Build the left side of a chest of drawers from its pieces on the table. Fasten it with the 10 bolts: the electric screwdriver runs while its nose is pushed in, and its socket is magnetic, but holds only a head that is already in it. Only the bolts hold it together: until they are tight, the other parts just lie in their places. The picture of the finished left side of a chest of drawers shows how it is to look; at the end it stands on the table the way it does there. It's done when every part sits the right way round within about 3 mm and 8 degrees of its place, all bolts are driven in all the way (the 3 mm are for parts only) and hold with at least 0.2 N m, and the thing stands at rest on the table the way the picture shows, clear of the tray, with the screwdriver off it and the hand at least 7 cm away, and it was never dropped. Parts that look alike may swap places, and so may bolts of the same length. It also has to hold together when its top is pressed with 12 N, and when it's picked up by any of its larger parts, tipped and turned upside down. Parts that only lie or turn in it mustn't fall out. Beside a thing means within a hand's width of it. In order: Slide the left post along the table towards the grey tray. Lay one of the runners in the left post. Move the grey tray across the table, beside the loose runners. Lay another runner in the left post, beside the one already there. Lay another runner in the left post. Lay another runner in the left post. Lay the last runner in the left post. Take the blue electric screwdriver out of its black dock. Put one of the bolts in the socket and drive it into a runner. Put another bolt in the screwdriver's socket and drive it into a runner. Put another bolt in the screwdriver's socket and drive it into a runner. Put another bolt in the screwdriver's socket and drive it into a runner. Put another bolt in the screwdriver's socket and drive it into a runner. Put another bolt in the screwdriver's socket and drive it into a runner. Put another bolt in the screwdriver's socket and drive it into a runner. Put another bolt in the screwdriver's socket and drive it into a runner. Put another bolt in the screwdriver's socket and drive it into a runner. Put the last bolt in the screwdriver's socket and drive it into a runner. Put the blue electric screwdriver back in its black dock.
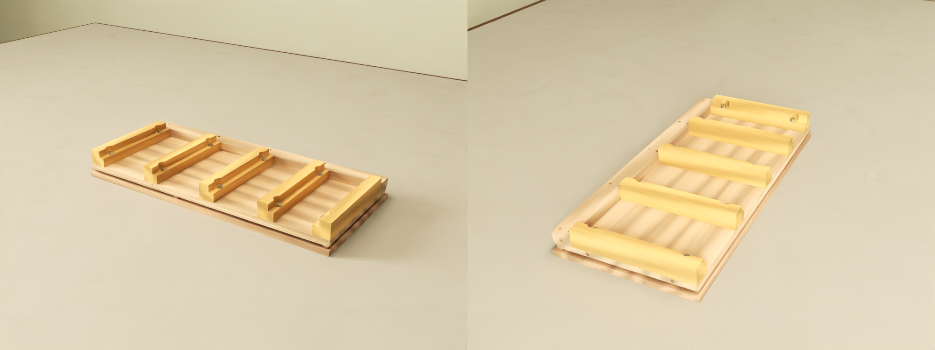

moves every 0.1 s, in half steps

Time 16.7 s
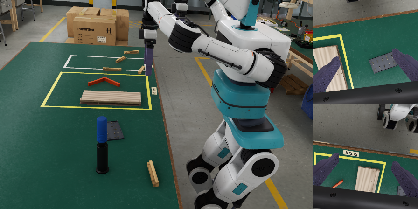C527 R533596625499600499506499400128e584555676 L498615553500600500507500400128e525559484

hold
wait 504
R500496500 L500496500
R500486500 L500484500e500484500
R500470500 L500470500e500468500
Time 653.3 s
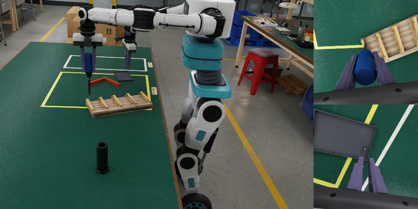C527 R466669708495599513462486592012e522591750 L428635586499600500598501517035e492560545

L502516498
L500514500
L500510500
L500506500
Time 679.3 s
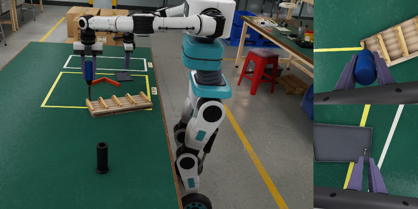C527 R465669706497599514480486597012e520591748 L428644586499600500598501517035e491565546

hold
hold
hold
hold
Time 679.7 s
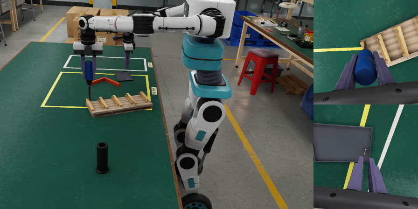C527 R465669706497599514480486597012e520591748 L428644586499600500598501517035e491565546

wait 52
R498502500
R496508500
R492514498
R486522496500502500500
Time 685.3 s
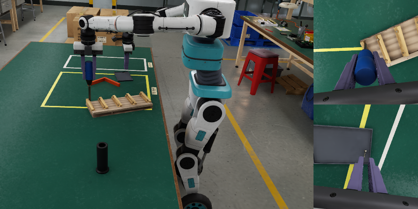C527 R464672706497599514480486597012e519592748 L428644586499600500598501517035e491565546

R484526496500504500500
R488526498
R492520498
R494516498
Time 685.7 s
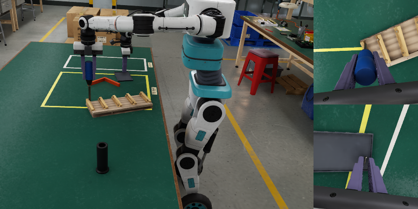C527 R462677705497599514482486597012e518594745 L428644586499600500598501517035e491565546

R496512500
R498508500
R500506500
hold
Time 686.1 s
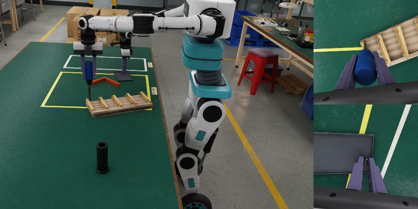C527 R461678705497599514482486597012e518595744 L428644586499600500598501517035e491565546

hold
R500500500500500500488
hold
hold
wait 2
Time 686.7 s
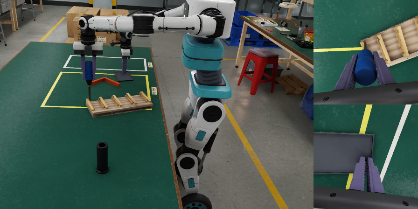C527 R461678705497599514482486597006e518595745 L428644586499600500598501517035e491565546

hold
R498500498
R498498494
R498498492
R500500490
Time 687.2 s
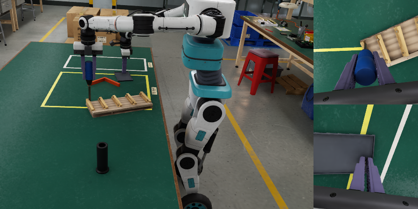C527 R461678704497599514482486597006e517595744 L428644586499600500598501517035e491565546

R500504490500500500515
R500504494500500498505
hold
R498500500500500500500
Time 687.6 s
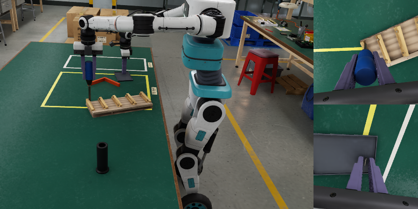C527 R461678703498599514482486597021e517596743 L428644586499600500598501517035e491565546

R500500498
R500492500
R502482500498500500500
R508472502490500498500
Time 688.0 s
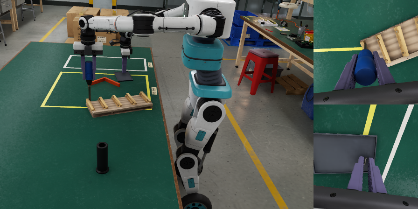C527 R461676703497599513482486597011e517595744 L428644586499600500598501517035e491565546

R516470504482500496500
R516478504482500496500
R514486502486500496503
hold
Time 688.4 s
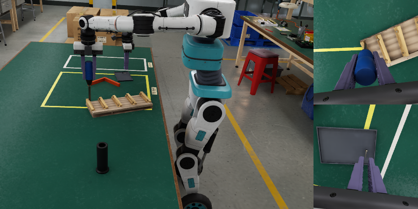C527 R465671704500600501481499598011e522592750 L428644586499600500598501517035e491565546

hold
R500502500500500500494
hold
hold
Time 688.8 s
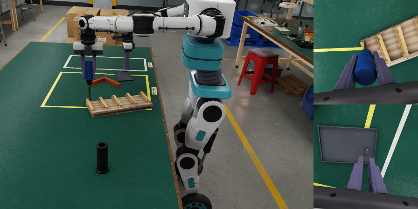C527 R465671704500600500481499598006e523592750 L428644586499600500598501517035e491565546

R498500500
hold
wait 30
R498504500
R496510498
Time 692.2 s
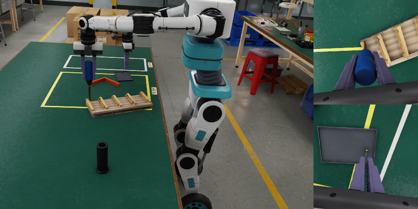C527 R465671704500600501481499598006e522592750 L428644586499600500598501517035e491565546

R494520498500498500500
R492528498
R496526498500498500500
R498520498
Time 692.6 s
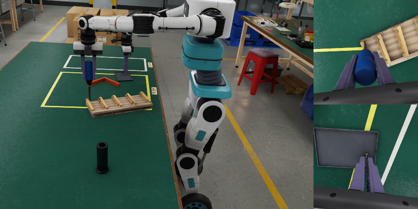C527 R464676703500600501480499598006e521594748 L428644586499600500598501517035e491565546

R498516500
R498512500
R498508500
R500506500
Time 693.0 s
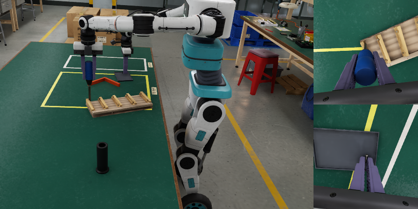C527 R464679703500600501480499598006e521595748 L428644586499600500598501517035e491565546

hold
hold
R500502500500500498494
hold
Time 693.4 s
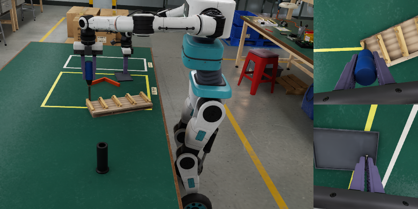C527 R464679703500600501480500598006e521595748 L428644586499600500598501517035e491565546

hold
hold
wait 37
R498500500
R498494500 L502504498
